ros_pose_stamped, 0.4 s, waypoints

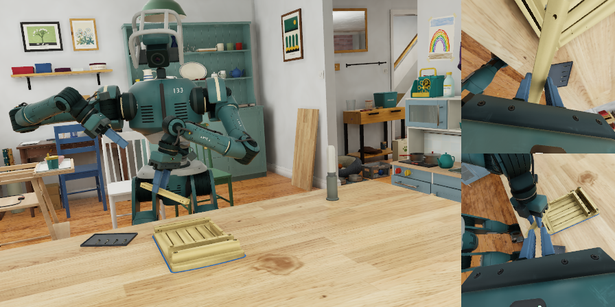R 448 -122 296, 0 70 -71, 100 0 0, 12. L 428 -29 138, 0 -32 -95, 81 -56 19, 27. Base. Camera 1741 64 447, -98 11 -16, 12 99 -8
right_pose: {position: {x: 0.4482, y: -0.1221, z: 0.2958}, orientation: {x: -0.653, y: -0.655, z: -0.269, w: 0.268}}
right_gripper: {position: 0.0116}
left_pose: {position: {x: 0.4279, y: -0.0293, z: 0.1379}, orientation: {x: 0.879, y: 0.449, z: -0.073, w: 0.143}}
left_gripper: {position: 0.0269}
base: {forward: 0.0000, left: 0.0000, turn_left: 0.000}

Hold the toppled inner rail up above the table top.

right_pose: {position: {x: 0.4640, y: -0.1104, z: 0.2935}, orientation: {x: -0.653, y: -0.655, z: -0.270, w: 0.268}}
left_pose: {position: {x: 0.4354, y: -0.0237, z: 0.1524}, orientation: {x: 0.773, y: 0.602, z: -0.124, w: 0.156}}
left_gripper: {position: 0.0004}
base: {forward: 0.0001, left: 0.0000, turn_left: 0.000}
